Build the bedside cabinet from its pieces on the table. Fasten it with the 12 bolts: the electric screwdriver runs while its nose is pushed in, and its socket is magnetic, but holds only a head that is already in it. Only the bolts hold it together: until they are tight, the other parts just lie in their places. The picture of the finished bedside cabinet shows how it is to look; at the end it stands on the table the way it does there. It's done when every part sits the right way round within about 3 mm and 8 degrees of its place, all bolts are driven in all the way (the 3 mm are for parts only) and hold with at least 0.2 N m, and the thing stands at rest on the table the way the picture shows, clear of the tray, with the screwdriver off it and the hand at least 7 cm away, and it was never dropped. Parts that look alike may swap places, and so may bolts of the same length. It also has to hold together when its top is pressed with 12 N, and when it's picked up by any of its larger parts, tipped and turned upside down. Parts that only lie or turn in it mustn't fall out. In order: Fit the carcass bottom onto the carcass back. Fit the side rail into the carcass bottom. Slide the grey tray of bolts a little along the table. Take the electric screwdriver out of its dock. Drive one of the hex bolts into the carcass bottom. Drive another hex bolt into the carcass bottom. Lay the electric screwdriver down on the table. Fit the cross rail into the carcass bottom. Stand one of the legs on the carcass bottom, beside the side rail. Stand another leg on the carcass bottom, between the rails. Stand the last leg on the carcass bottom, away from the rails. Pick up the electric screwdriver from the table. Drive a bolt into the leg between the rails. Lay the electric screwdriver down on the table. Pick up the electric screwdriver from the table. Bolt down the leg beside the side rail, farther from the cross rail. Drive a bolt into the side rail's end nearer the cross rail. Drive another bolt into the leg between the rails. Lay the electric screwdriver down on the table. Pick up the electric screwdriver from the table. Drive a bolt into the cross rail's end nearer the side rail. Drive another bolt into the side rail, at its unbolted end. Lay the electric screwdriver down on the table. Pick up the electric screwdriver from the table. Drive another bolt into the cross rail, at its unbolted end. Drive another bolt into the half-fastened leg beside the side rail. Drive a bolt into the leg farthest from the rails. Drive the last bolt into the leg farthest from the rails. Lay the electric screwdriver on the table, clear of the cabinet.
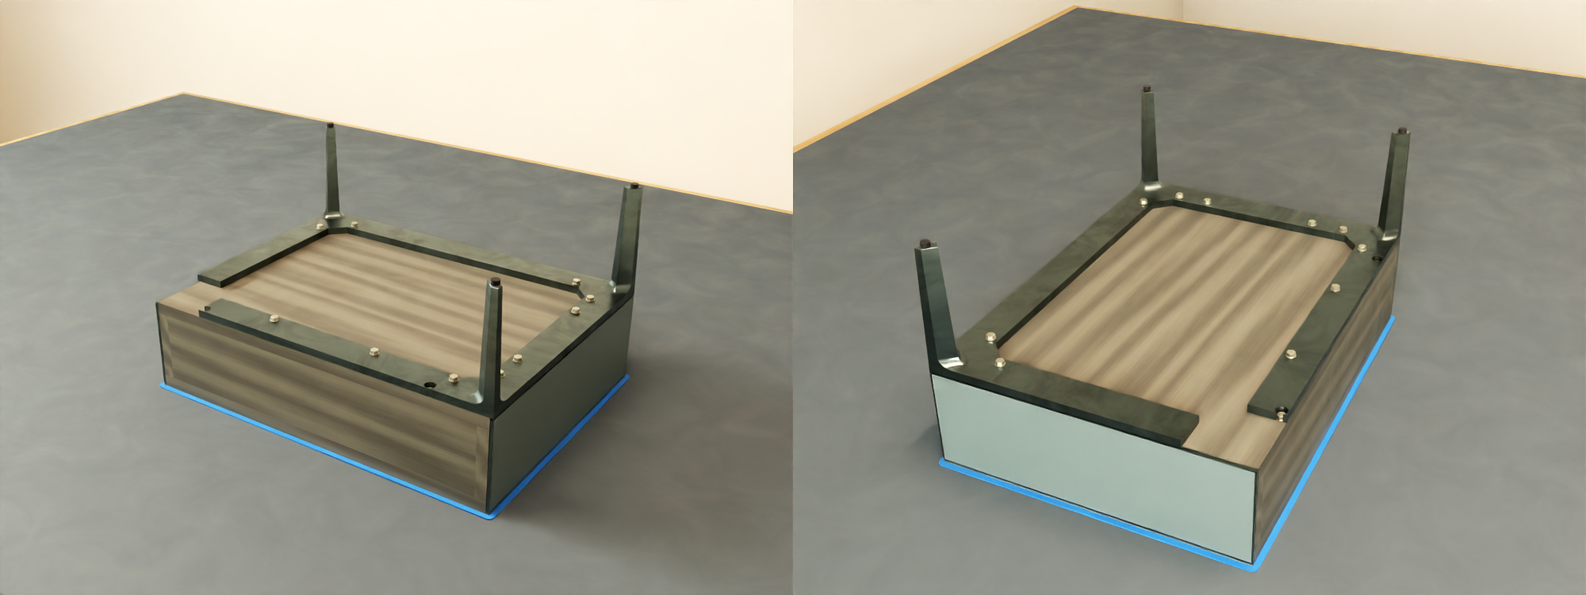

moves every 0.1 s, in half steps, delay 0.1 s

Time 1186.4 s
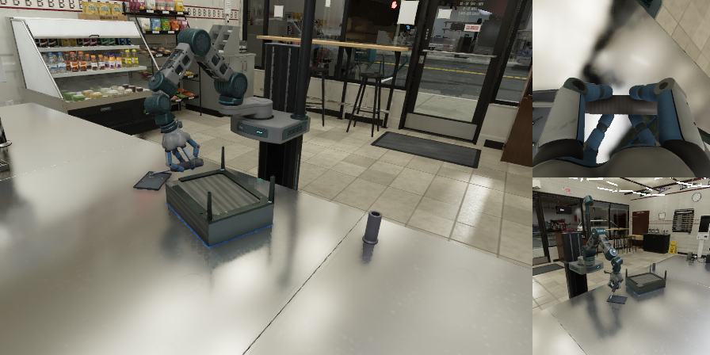C525 R430635569534593514565488425044t500468655i531500654m500531654r469500654e434523602

R490494498499500494500t501511496i469507483m511472485r519508491
R494494501t501511496i469507483m511472485r519508491
Rt501511496i469507483m510471485r519508492
Rt501511496i469507483m510471485r519508492
Rt501511496i469507483m511472485r519508491
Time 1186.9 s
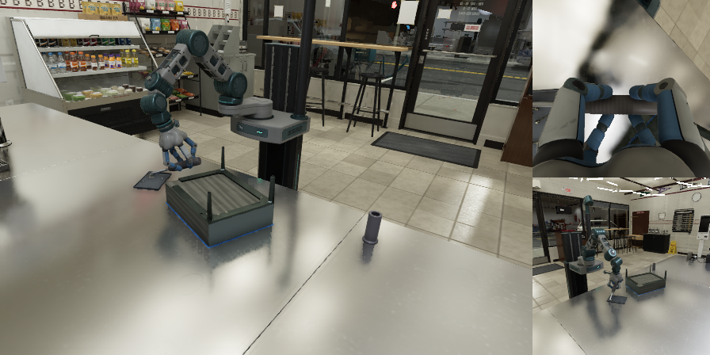C525 R428634569536592514564486425044t500468655i531500654m500531654r469500654e432524603

Rt501511496i469507483m511472485r519508491
Rt501511496i469507483m510472485r519508491
Rt501511496i469507483m510471485r519508491
Rt501511496i469507483m510472485r519508491
Rt501511496i469507483m510472485r519508491
Rt501511496i469507483m510472485r519508491
Rt501511496i469507483m510472485r519508492
Rt501511496i469507483m510472485r519508492
Rt501511496i469507483m510471485r519508491
Rt501511496i469507483m510472485r519508491
Rt501511496i469508483m510472485r519508491
Rt501511496i469508483m510472485r519508492
R497498499t501511496i469508483m510472485r519508492
R496498497t501511496i469508483m510471485r519508492
Rt501511496i469508483m510472485r519508491
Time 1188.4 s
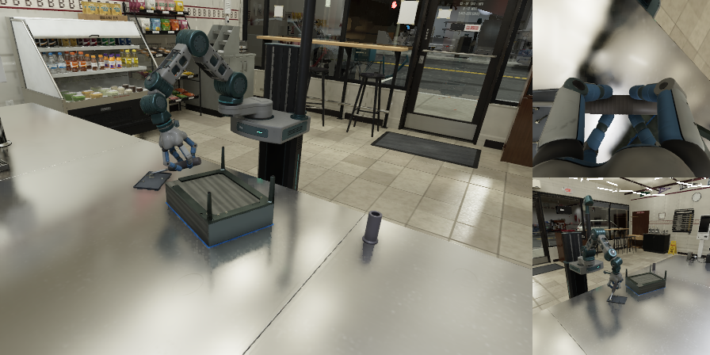C525 R428634569536592514564486425044t500468655i531500654m500531654r469500654e432524603

Rt501511496i469508483m510472486r519508492
Rt501511496i469508483m510472486r519508492
Rt501511496i469508483m510472486r519508492
Rt501511496i469508483m510472485r519508492
Rt501511496i469508483m510471485r519508492
Rt501511496i469508483m510472486r519508492
Rt501511496i469508483m510472485r519508491
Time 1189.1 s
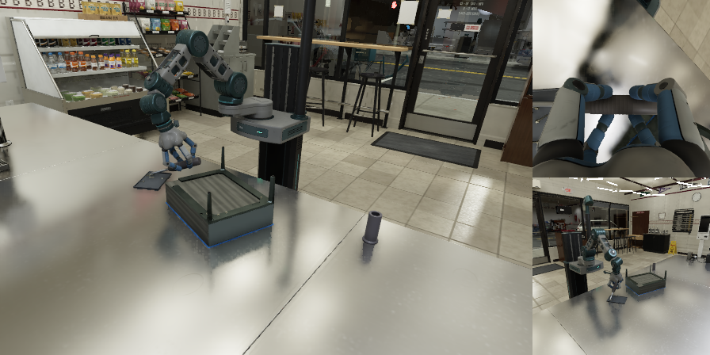C525 R428634569537592514564486425044t500468655i531500654m500531654r469500654e432525603

Rt501511496i469508483m510472485r519508492
Rt501511496i469508483m510472485r519508492
Rt501511496i469508483m510472486r519508492
Rt501511496i469508483m510472486r519508492
Rt501511496i469508483m510472485r519509492
Rt501511496i469508483m510471485r519509492
Rt501511496i469508483m510471485r519509492
R499498498t501511496i469508483m510472485r519509491
R499498498504498498500t501511496i469508483m510472485r519509492
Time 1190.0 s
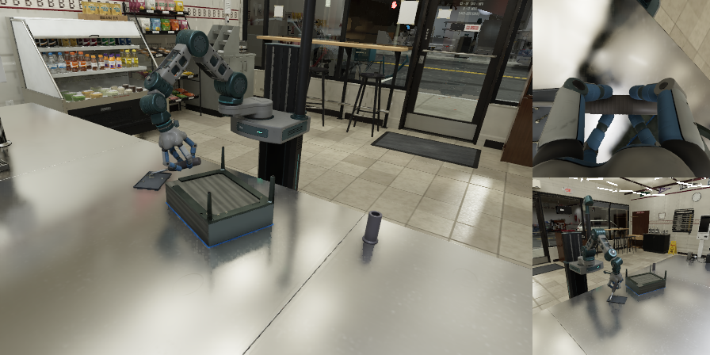C525 R428634569537592514564486425044t500468655i531500654m500531654r469500654e432524603

R499498498513496498500t501511496i469508483m510472485r519509492
R499498498515494499500t501511496i469508483m510471485r519509492
R501500497515494499500t501511496i469508483m510472485r519509491
R499500498515494499500t501511496i469508483m510472485r519509491
R499500498517492498500t501511496i469508483m510472485r519509491
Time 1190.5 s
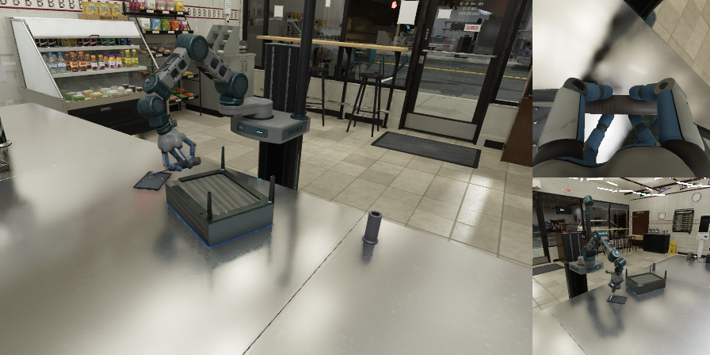C525 R428634569537589525567493426044t500468655i531500654m500531654r469500654e432528599

R501500497513494498500t501511496i469508483m510472485r519509491
Rt501511496i469508483m510472485r519509491
Rt501511496i469508483m510472485r519509491
Rt501511496i469508483m510472485r519509492
Rt501511496i469508483m510472485r519509492
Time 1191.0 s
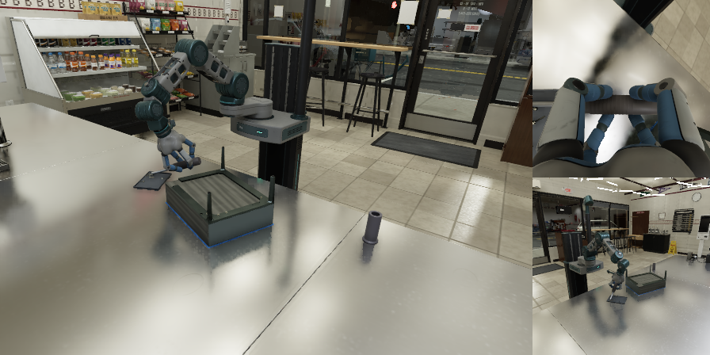C525 R428634569537587533569498428044t500468655i531500654m500531654r469500654e433532595

Rt501511496i469508483m510472485r519509491
Rt501511496i469508483m510472485r519509491
Rt501511496i469508483m510472485r519509491
Rt501511496i469508483m510472485r519509491
Rt501511496i469508483m510472485r519509491
Rt501511496i469508483m510472485r519509491
Rt501511496i469508483m510472485r519509491
Rt501511496i469508483m510472485r519509492
Rt501511496i469508483m510472485r519509492
R498498501496502500500t501511496i469508483m510472485r519509491
R498498501489504501500t501511496i469508483m510472485r519509491
R499498503485506501500t501511496i469508483m510472485r519509491
R499498503482506500500t501511496i469508483m510472485r519509491
R499498503482508500500t501511496i469508483m510472485r519509492
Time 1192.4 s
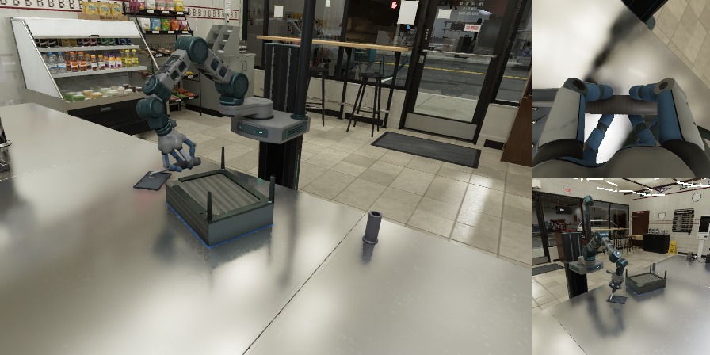C525 R428634569537590524567493426044t500468655i531500654m500531654r469500654e432528599

R499498503482508500500t501511496i469508483m510472485r519509492
R496498502485506501500t501511496i469508483m510471485r519509492
R498498501t501511496i469508483m510471485r519509492
Rt501511496i469508483m510471485r519509492
Rt501511496i469508483m510472485r519509491
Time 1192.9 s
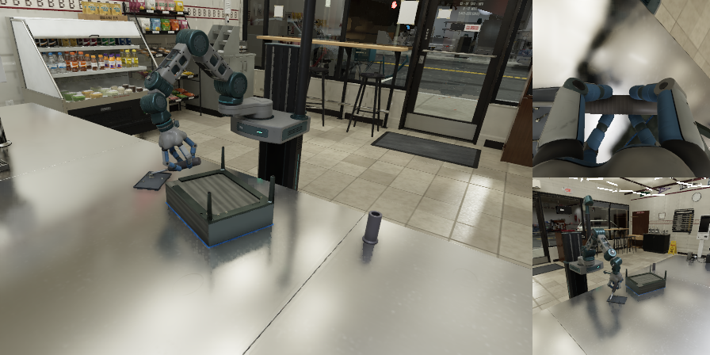C525 R428634569536592512564485424044t500468655i531500654m500531654r469500654e432524603

Rt501511496i469508483m510472485r519509491
Rt501511496i469508483m510472485r519509491
Rt501511496i469508483m510471485r519509492
Rt501511496i469508483m510471485r519509492
Rt501511496i469508483m510472485r519509492
Rt501511496i469508483m510472485r519509492
Rt501511496i469508483m510471485r519509492
Rt501511496i469508483m510471485r519509492
Rt501511496i469508483m510472485r519509491
R498500501497500499500t501511496i469508483m510472485r519509491
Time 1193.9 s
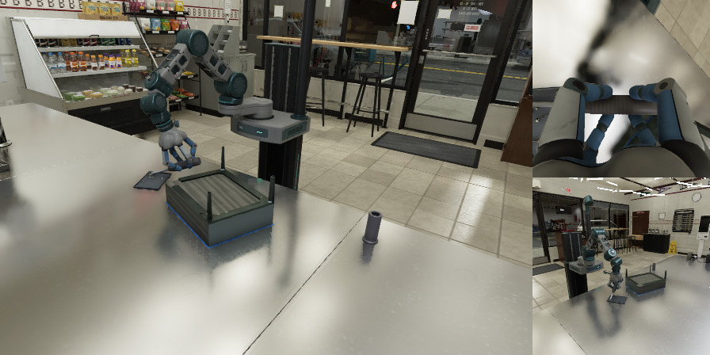C525 R428634568537592512564485424044t500468655i531500654m500531654r469500654e432524603

R499500503493502499500t501511496i469508483m510471485r519509492
R499498503487504500500t501511496i469508483m510471485r519509492
R499498503482506500500t501511496i469508483m510471485r519509492
R498498505480506501500t501511496i469508483m510472485r519509492
R498496505482506500500t501511496i469508483m510471485r519509492
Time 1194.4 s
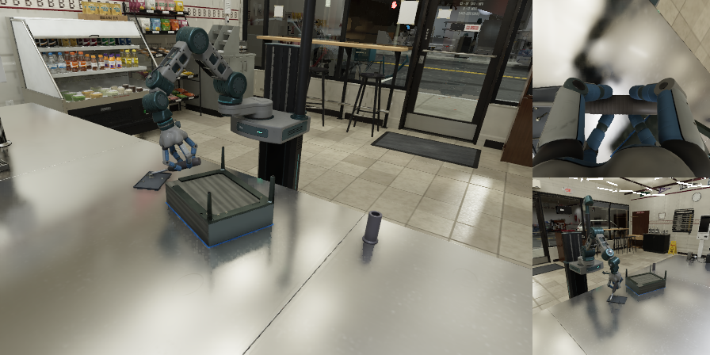C525 R428634569536593503562479424044t500468655i531500654m500531654r469500654e432522607

R497496504484508499500t501511496i469508483m510471485r519509492
R498498501489506501500t501511496i469508483m510471485r519509492
R498498501496502500500t501511496i469508483m510471484r519509491
Rt501511496i470508483m510471485r519509491
Rt501511496i470508483m510472485r519509491
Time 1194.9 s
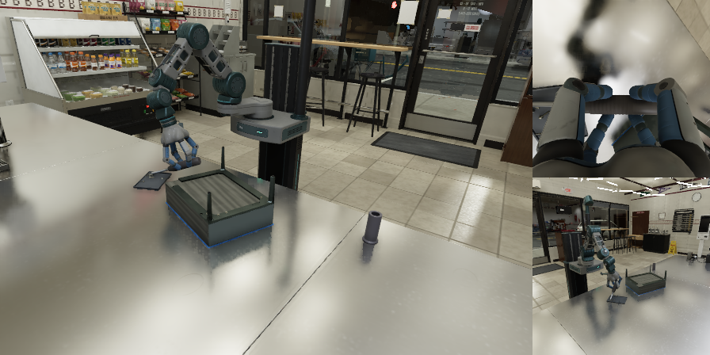C525 R428634569535593491559471425044t500468655i531500654m500531654r469500654e431519612

Rt501511496i469508483m510471485r519509492
Rt501511496i469508483m510471485r519509492
Rt501511496i469508483m510471485r519509492
Rt501511496i470509483m510471485r519509492
Rt501510496i470509483m510471485r519509491
Rt501510496i470509483m510471485r519509491
Rt501511496i469509483m510471485r519509492
Rt501511496i470509483m510471485r519509492
R499500503498500501500t501511496i470509483m510471485r519509492
R500500504491502500500t501510496i470509483m510471485r519509491
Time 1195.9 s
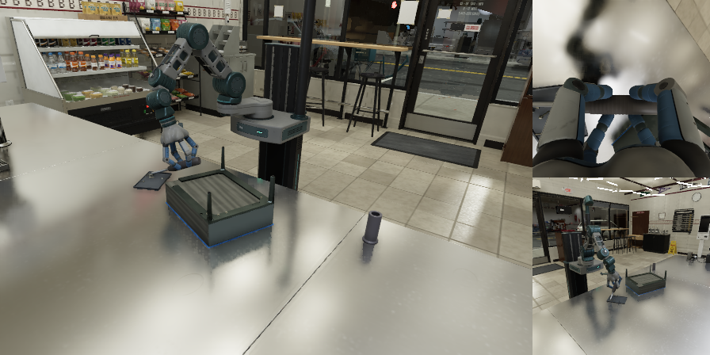C525 R428634569535593491558470425044t500468655i531500654m500531654r469500654e431519612

R501498506485504501500t501510496i470509483m510471484r519509491
R501498506483506502500t501510496i470509483m510471485r519509492
R500498504483506502500t501510496i470509483m510472485r519509491
R501498502482506500500t501511496i470509483m510472485r519509491
R499498503484506499500t501511496i470509483m510472485r519509491
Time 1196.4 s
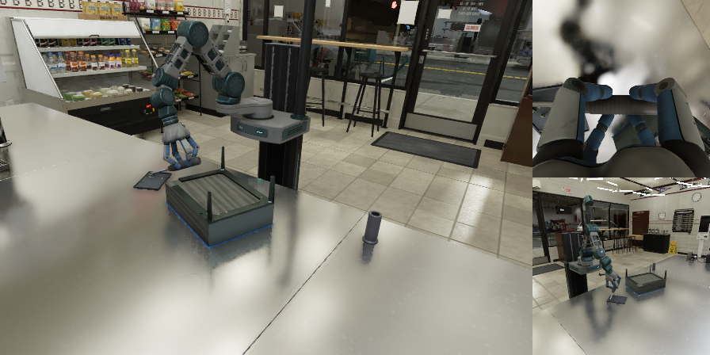C525 R428634570533592478556462427044t500468655i531500654m500531654r469500654e430516617

R499498503491504500500t501510496i470509483m510471485r519510492
Rt501510496i470509483m510471485r519510492
R500498500t501510496i470509483m510472485r519510491
Rt501510496i470509483m510472485r519510491
Rt501510496i470509483m510471485r519510491
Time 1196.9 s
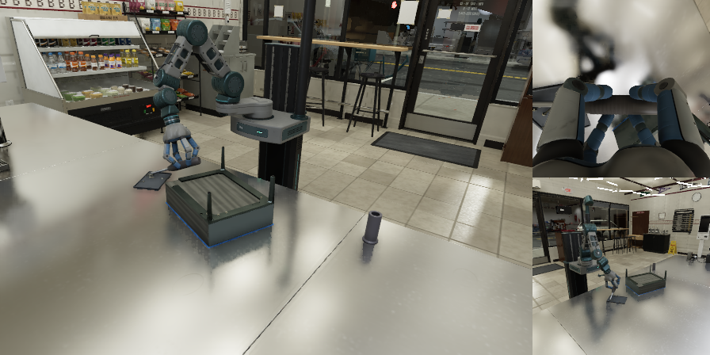C525 R428634570532590471554457428044t500468655i531500654m500531654r469500654e429516619

Rt501510496i470509483m510471485r519510491
Rt501510496i470509483m510472485r519510491
Rt501510496i470509483m510472485r519510491
Rt501510496i470509483m510471485r519510491
Rt501510496i470509483m510471485r519510491
Rt501510496i470509483m510471485r519510491
Rt501510496i470509483m510471485r519510491
Rt501510496i470509483m510471485r519510491
R504496498500502500500t501510496i470509483m510471485r519510491
R507492496500504500500t501510497i470509483m510471485r519510492
